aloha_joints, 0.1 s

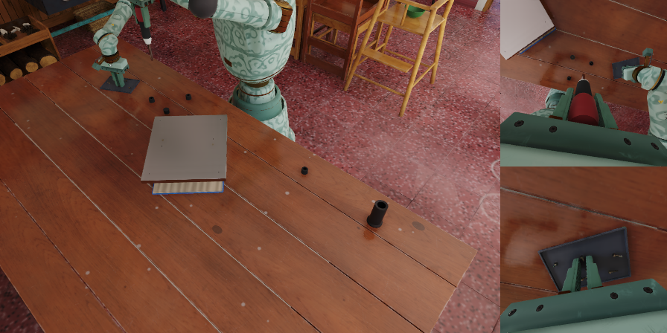R joints 86 33 -89 73 -129 94 -25, 590 -220 15, 0 0 -100, 62 -78 0, 11. L joints 125 7 -84 75 -117 130 39, 494 -6 358, 0 0 -100, 25 -97 0, 38. Torso joints 246. Base. Camera 897 1237 972, -38 -55 -74, -82 57 -1
[2.181, 0.119, -1.470, 1.309, -2.038, 2.277, 0.683, 0.34, 1.495, 0.571, -1.557, 1.281, -2.253, 1.641, -0.435, 0.10, 0.246, 0.000, 0.000, 0.000]

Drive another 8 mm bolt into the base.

[2.180, 0.085, -1.469, 1.275, -2.039, 2.266, 0.690, 0.00, 1.495, 0.571, -1.558, 1.280, -2.253, 1.641, -0.435, 0.11, 0.246, 0.000, 0.000, 0.000]
